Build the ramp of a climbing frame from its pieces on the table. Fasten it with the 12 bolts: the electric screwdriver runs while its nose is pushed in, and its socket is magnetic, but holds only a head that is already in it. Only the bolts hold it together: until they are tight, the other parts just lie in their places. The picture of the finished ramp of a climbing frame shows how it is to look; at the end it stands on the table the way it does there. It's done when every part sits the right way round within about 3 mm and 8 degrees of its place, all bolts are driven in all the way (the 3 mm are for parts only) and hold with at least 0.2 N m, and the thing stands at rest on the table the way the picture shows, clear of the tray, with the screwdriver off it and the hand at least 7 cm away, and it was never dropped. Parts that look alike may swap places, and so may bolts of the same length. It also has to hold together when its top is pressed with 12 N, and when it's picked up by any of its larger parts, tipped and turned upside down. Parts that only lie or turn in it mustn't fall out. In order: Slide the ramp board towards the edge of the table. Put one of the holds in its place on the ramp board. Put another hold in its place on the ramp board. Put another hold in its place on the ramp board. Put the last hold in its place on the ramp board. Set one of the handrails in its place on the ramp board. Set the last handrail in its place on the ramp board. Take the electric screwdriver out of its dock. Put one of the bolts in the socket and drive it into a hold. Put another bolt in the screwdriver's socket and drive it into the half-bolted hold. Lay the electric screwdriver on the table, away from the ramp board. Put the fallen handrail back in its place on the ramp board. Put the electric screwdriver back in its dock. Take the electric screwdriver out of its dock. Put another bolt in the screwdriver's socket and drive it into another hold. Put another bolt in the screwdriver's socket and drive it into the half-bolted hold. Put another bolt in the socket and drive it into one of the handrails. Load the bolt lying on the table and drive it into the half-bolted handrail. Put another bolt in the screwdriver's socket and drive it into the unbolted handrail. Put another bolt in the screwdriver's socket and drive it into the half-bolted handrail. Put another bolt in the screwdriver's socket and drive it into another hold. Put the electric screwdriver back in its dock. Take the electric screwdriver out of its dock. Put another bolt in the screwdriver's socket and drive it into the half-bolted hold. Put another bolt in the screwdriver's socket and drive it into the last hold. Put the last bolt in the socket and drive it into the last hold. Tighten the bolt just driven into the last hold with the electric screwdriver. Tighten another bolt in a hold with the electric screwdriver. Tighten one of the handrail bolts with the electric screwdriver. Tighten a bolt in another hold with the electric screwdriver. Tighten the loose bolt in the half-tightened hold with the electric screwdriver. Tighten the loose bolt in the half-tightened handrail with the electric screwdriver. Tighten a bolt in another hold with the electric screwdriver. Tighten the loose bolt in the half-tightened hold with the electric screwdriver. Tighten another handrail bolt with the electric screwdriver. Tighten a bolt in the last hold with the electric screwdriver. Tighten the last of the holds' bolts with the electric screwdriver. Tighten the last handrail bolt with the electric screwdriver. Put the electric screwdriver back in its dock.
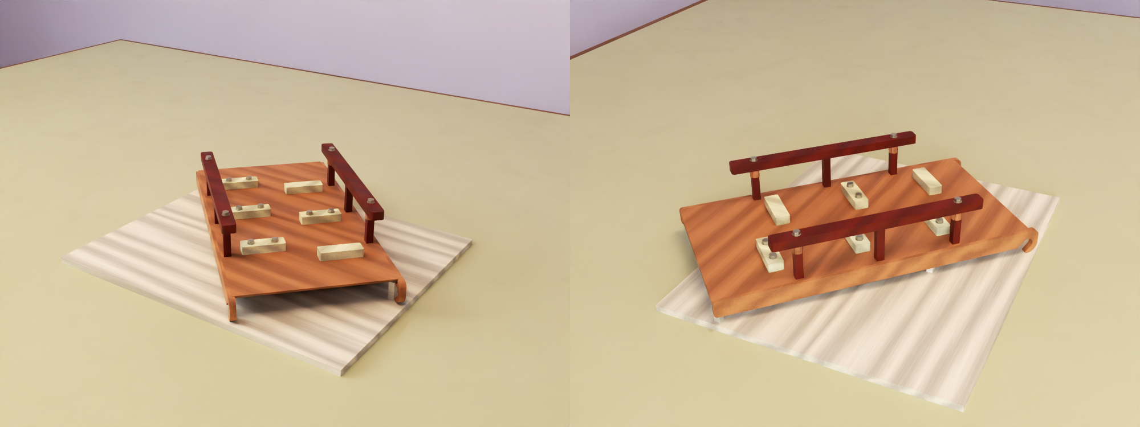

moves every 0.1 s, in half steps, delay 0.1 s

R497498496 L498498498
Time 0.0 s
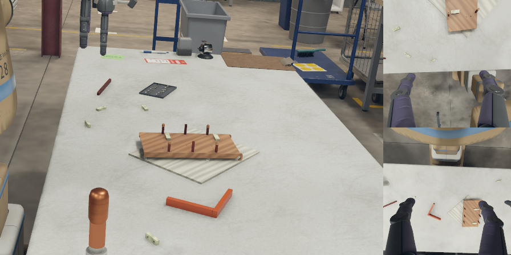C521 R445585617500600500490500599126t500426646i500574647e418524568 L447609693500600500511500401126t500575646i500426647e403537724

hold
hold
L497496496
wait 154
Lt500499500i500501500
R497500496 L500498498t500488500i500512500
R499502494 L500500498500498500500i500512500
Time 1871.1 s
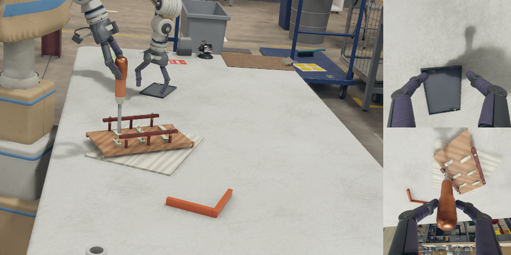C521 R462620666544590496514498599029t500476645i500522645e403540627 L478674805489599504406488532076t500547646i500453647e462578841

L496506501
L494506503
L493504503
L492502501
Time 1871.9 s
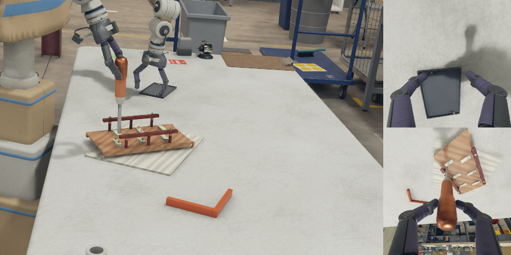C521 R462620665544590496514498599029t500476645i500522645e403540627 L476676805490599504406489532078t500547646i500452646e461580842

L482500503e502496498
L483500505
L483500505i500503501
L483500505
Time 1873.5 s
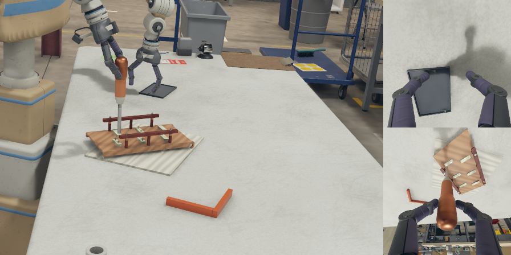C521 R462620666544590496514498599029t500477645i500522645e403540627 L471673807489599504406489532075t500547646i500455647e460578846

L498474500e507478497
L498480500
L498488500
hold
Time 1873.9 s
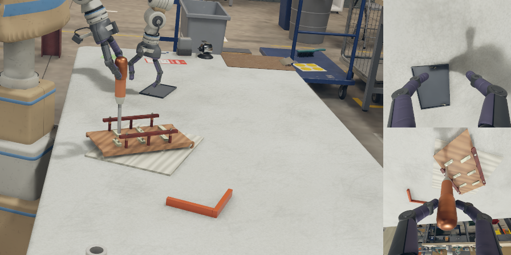C521 R462620665544590496514498599029t500477645i500522645e403540627 L471668807489599504406489532076t500547646i500454647e461574847

hold
hold
hold
hold
hold
L498496500
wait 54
Ri500469486
hold
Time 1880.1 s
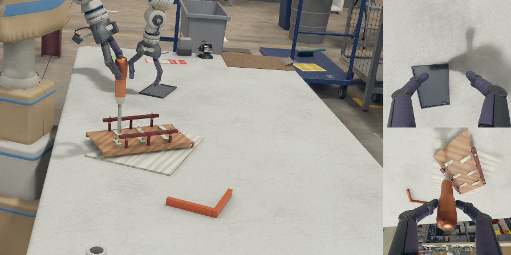C521 R462620665544590496514498599029t500477645i500522645e403540627 L471668807489599504406488532076t500547646i500454647e461573847

hold
Rt500523490i500468485
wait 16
L498498500
L500498500
L504498497499500496500
L509498496499500494500
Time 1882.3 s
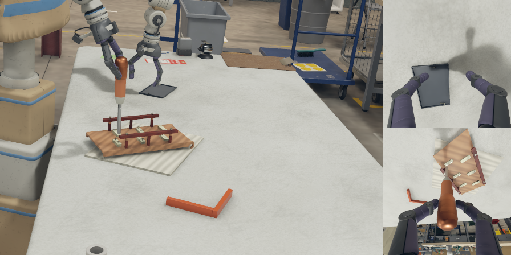C521 R462620665544590496514498599029t500477645i500522646e403540627 L471668807489599504406488532076t500547646i500454647e461574847

L513498495498500490500
L515498495496500491500
L515498495496500491500
L515498495496500491500
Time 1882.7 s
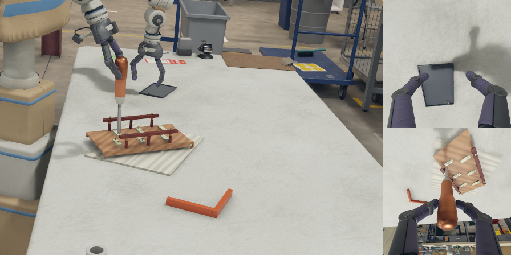C521 R462620665544590496514498599029t500477645i500522646e403540627 L474668806494600503406493532076t500547646i500454647e460574848

L517498495496500489500
L517498493496500489500e502494500
L515498495498500490500
L515496495498500490500
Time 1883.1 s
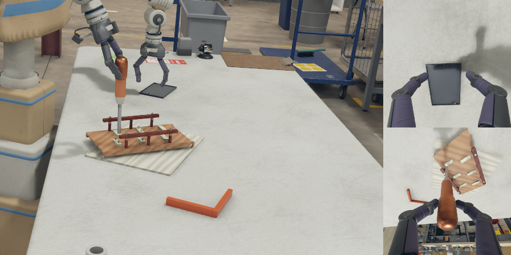C521 R462620666544590496514498599029t500477645i500522646e403540627 L478668805501600500405501532076t500547646i500454647e460573849

L517496495496500491500
L517498495496500491500
L515502495496500491500
L511508496499500492500
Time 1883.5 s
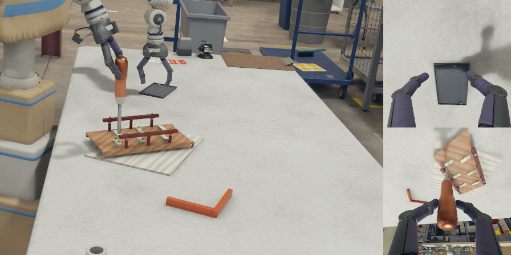C521 R462620665544590496514498599029t500477645i500522646e403540627 L482668804508600498406508532076t500547646i500454647e460573849

L506514497499500494500
L502518498
L500520500
L498516500
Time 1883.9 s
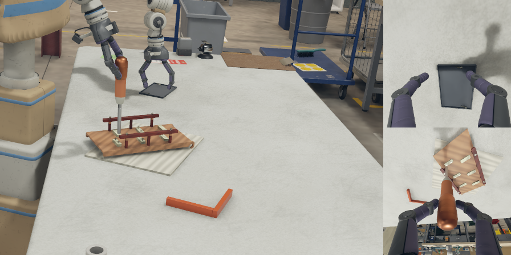C521 R462620665544590496514498599029t500477645i500522646e403540627 L484671803512599497406512532076t500547646i500454647e460575849

L496508499
L496504499
L496504499
L498506500
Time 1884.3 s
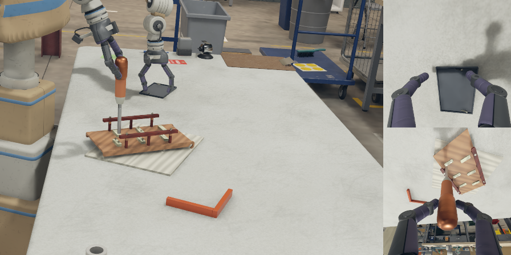C521 R462620666544590496514498599029t500477645i500522646e403540627 L484674803512599497406512532076t500547646i500454647e459577848

L500506500
L502504500
L502502500
L504500499
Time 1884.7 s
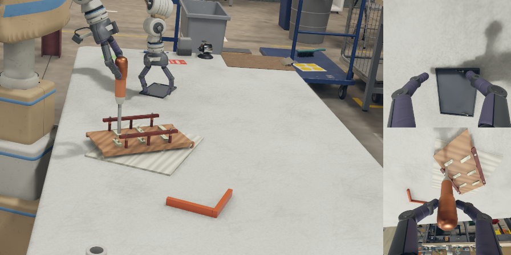C521 R462620665544590496514498599029t500477645i500522646e403540627 L484676803512599497406512532076t500547646i500454647e460578848

L506498497
L509498496
L511500496
L511500496
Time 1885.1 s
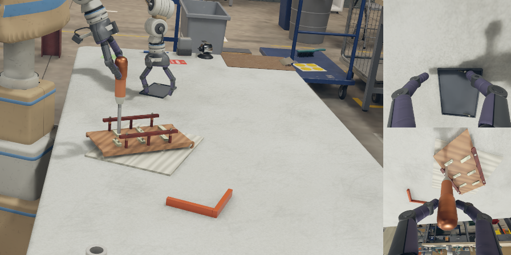C521 R462620665544590496514498599029t500477645i500522646e403540627 L486676802511599497406512532076t500547646i500454647e460578846

L507498497
L504498499t500498501
Lt500498501
hold
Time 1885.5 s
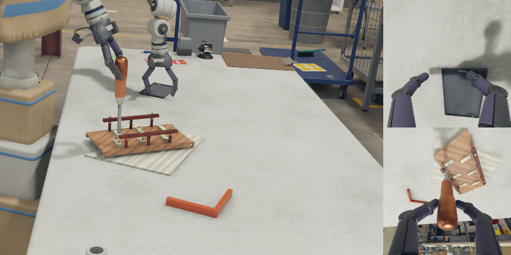C521 R462620665544590496514498599029t500477645i500522646e403540627 L488676801511599497406512532077t500548646i500454647e461578845

L496498503t500497500
L494496503
L494492503
L496484501
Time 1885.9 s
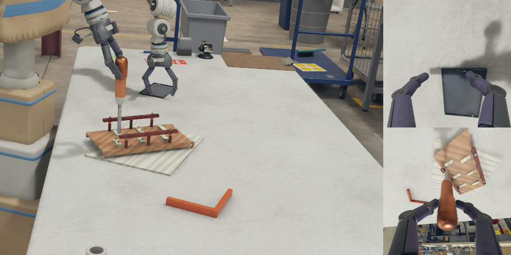C521 R462620665544590496514498599029t500477645i500522646e403540627 L488676802511599497406512532075t500546646i500454647e460578846

L498476498t500501500
L498470498
L498468500
L498470500
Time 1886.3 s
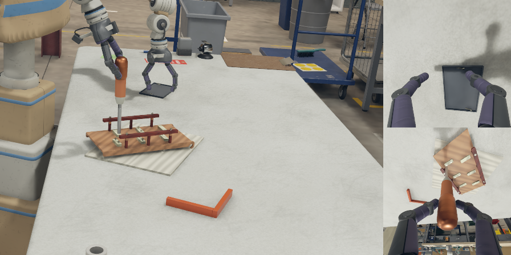C521 R462620665544590496514498599029t500477645i500522646e403540627 L487672802512599497406512532075t500546646i500454647e460576847

L498478500
L498486498
hold
hold
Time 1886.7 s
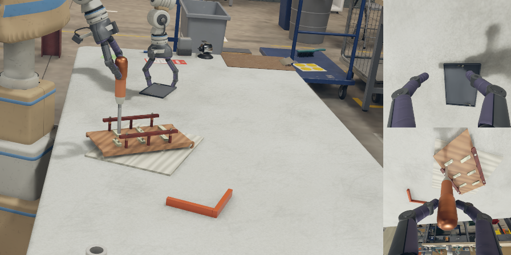C521 R462620665544590496514498599029t500477645i500522646e403540627 L488668801512599497406512532075t500546646i500454647e460574848

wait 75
Lt500493494i500512487
L496498503498500500500t500489488
L496498503492500501500t500488485i500512486
L495498505487502505500t500490489i500510493
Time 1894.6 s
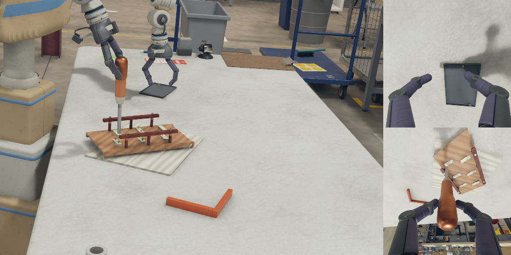C521 R462620665544590496514498599029t500477645i500522646e403540627 L487668802512599496406512532058t500539641i500465638e460574848

L491500506480502510500i500510497
L487504509474502513500i500510499
L488506510468502514500t500497500i500513500
L488504510468502514500t500494500i500508500e476502533
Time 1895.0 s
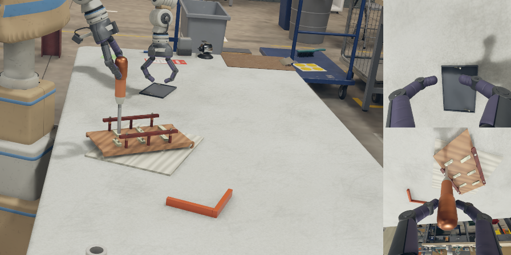C521 R462620665544590496514498599029t500477645i500522646e403540627 L486669802507599486406511532038t500529630i500475631e457574854

L488504510466502515500t500490500i500505500
L487504509468502514500t500488500i500504500
L487506509468502516500t500496500i500501499
L489504506468502516500t500502499i500506498
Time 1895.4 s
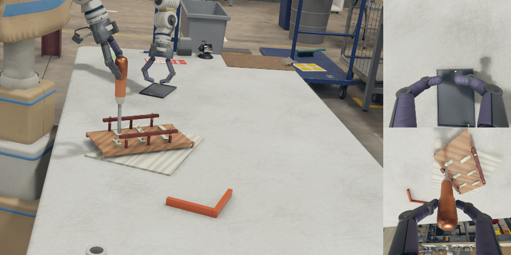C521 R462620666544590496514498599029t500477645i500522646e403540627 L483670804495592462405507531018t500519630i500485631e452576861

L489506508466502517500t500499497i500510495
L487506509468502514500t500494496i500514493
L487508509470502514500t500492497i500511494
L487508507472502513500i500505498
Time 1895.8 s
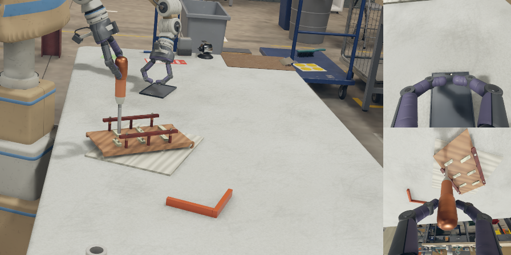C521 R462620666544590496514498599029t500477645i500522646e403540627 L481672805484580443405503531006t500517627i500494627e450580861

L491512504478502510500t500500504i500489506
L492518500485502507500
L493520497493500503500
L493520497
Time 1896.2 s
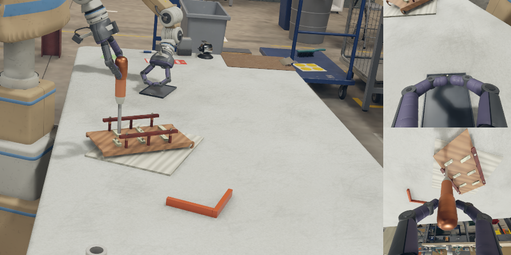C521 R462620666544590496514498599029t500477645i500522646e403540627 L480675806477568431405501532006t500513629i500491629e452585856

L498514498500500500500
L496508499
L498500498
hold
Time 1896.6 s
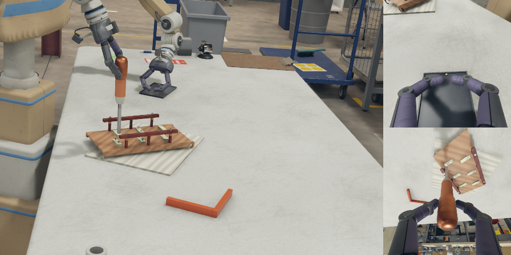C521 R462620666544590496514498599029t500477645i500522646e403540627 L479678806476567430405500533010t500514630i500487630e453588853

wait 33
Rt500523491
hold
hold
hold
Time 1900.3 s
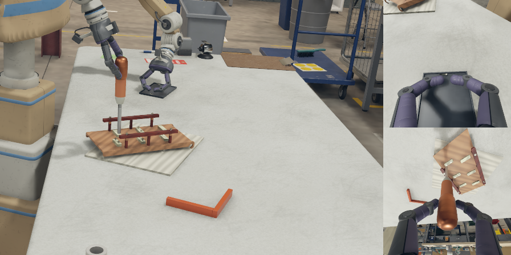C521 R462620666544590496514498599029t500477645i500522645e403540627 L479678806476568430405500532010t500514630i500487630e452588853

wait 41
L497500496
L497504493
L494508489
L493510487
L493508487
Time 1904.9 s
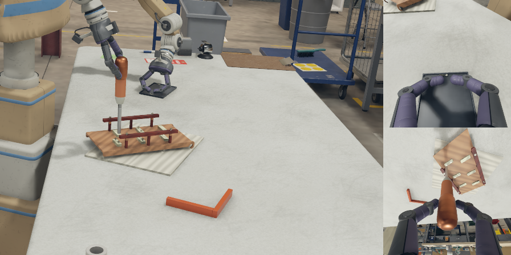C521 R462620666544590496514498599029t500477645i500522645e403540627 L479679805476568430405500532010t500514630i500487630e453589852

L496504491
hold
Lt500501501
Lt500499501i500500501
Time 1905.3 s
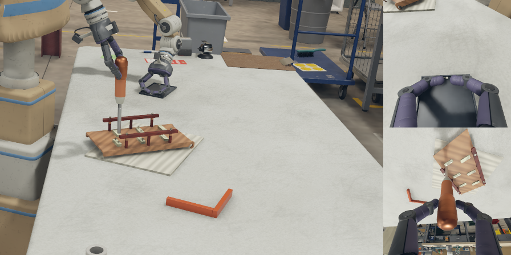C521 R462620666544590496514498599029t500477645i500522645e403540627 L479681803476568430405500532009t500513629i500487630e453590851

Lt500499500i500502500
Lt500496498i500506497
Lt500493497i500510495
L496500499t500492496i500511494
Lt500495498i500507497
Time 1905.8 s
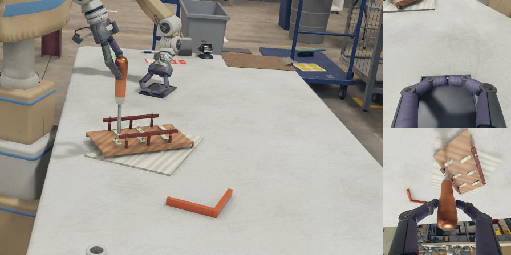C521 R462620666544590496514498599029t500477645i500522645e403540627 L479681803476568430405500532000t500509627i500493627e453591851

Lt500502502i500499502
Lt500499500i500504499
Lt500496498i500508496
hold
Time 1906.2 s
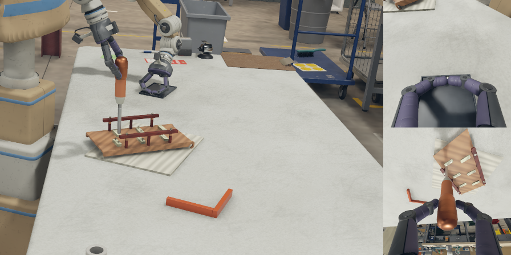C521 R462620666544590496514498599029t500477645i500522645e403540627 L479681803476568430405500532000t500509628i500493628e453591851

Lt500494497i500510495
Lt500493497
Li500511495
hold
Li500511494
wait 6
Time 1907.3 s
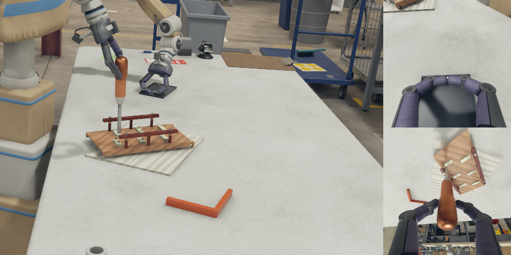C521 R462620666544590496514498599029t500477645i500522645e403540627 L479681803476568430405500532000t500509628i500494628e453590851

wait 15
Li500511493
hold
hold
hold
hold
hold
hold
L496500499
L498498500
L498498502
L499498506i500512493
L500498510t500492496
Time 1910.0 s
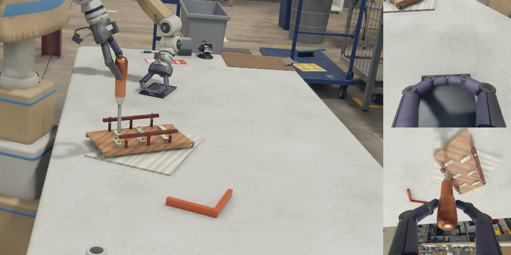C521 R462620665544590496514498599029t500477645i500522645e403540627 L479681803476568430405500532000t500509629i500494628e453591851

L501498514
L501498518
L503500524t500492495
L505500528
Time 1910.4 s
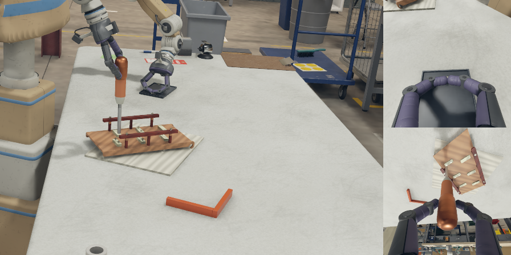C521 R462620666544590496514498599029t500477645i500522645e403540627 L480681806476568430405500532000t500508629i500494629e453590850

L507500527500500500500
L507500525
L504500520
L500500512t500496497i500507496
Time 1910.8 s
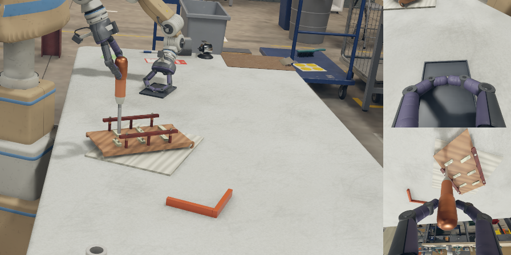C521 R462620665544590496514498599029t500477645i500522645e403540627 L482681811476567430405500532000t500508629i500494629e454591848

Lt500499500i500501500
Lt500502500i500498500
Lt500504500i500496500
hold
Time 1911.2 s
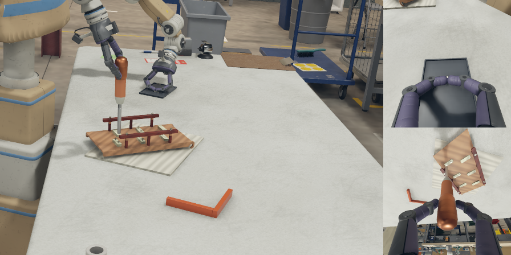C521 R462620665544590496514498599029t500477645i500522645e403540627 L482681812476567430405500532000t500509629i500493629e454592847

Li500498500
Lt500506502i500494501
Lt500507502i500493501
Lt500507503i500493502
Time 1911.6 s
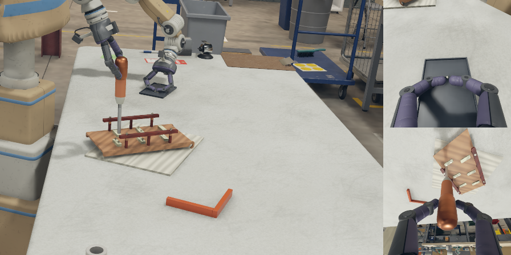C521 R462620666544590496514498599029t500477645i500522645e403540627 L482681812476567430405500532007t500513628i500489629e454592847

Lt500506503i500494502
L496496501
L494492499
L494490499502500500500t500503502
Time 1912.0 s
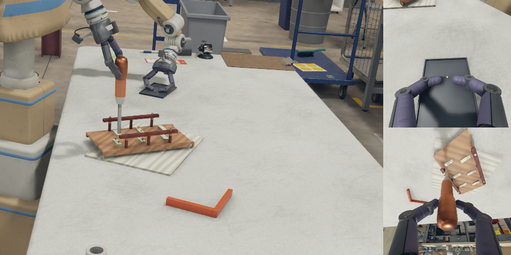C521 R462620666544590496514498599029t500477645i500522645e403540627 L482681812476567430405500532018t500517630i500483631e454592847

L496488501506500497500t500499500i500501500
L498486500513500495500t500494497i500506497
L496482501527500491500t500491496i500511495
L496476499537500489500t500491495i500512493
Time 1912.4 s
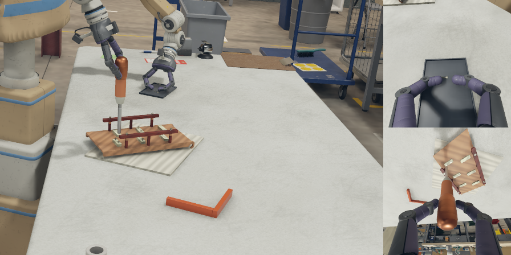C521 R462620666544590496514498599029t500477645i500522645e403540627 L482679813478572435405500532014t500515629i500485630e454588851

L496472499540500486500t500494497i500508496e493448538
L500472498540500486500t500505503i500494504
L500474498542500486500
L498476498542500488500
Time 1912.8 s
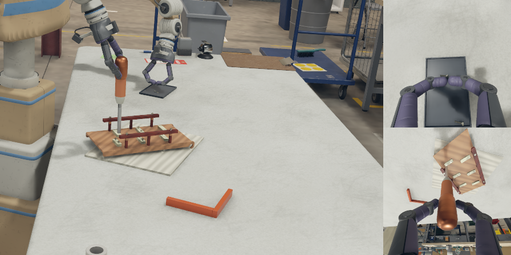C521 R462620666544590496514498599029t500477645i500522645e403540627 L482676813485587454405500532001t500510627i500493626e451578860

L496476499542500486500
L496476499542500486500
L498478498542500486500
L498482498535502489500
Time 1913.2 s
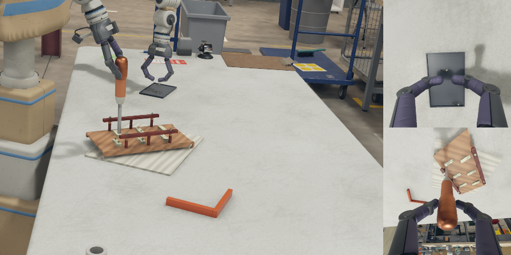C521 R462620666544590496514498599029t500477645i500522645e403540627 L482671814494598481405501532013t500516630i500486630e453573859

L498486498525502493500
L498492500513500495500
hold
L498498500502500500500
